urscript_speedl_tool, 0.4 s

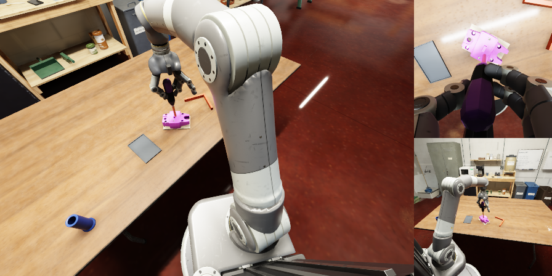R -154 483 564, 1 100 -5, 89 2 45, 21, tips 0 -26 175, 30 11 175, 0 18 177, -30 95 176. Base. Camera 713, 0 82 57, 100 0 0

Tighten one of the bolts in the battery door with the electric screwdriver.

speedl(in_tool([-0.021, -0.028, 0.019, 0.01, -0.03, 0.00]), a=5)
rq_move(244)
set_thumb([0.000, 0.000, 0.000])
set_index([0.000, 0.000, 0.000])
set_middle([0.000, 0.000, 0.000])
set_ring([0.000, 0.000, 0.000])
set_base([0.000, 0.000, 0.000])
